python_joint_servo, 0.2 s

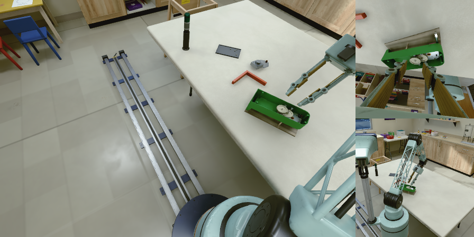R joints 37 39 105 16 74 14, 531 -267 136, -30 56 -77, -87 -49 -1, 51. Torso joints 7. Base. Head 2 57. Camera 50 214 663, 55 2 -84, 4 -100 0
arm.servo_j([0.644, 0.684, 1.830, 0.280, 1.295, 0.237])
arm.gripper.move(0.051)
torso.move(0.007)
base.move(0.000, 0.000, 0.000)
head.move(0.043, 0.989)

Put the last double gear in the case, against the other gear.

arm.servo_j([0.619, 0.660, 1.894, 0.284, 1.256, 0.257])
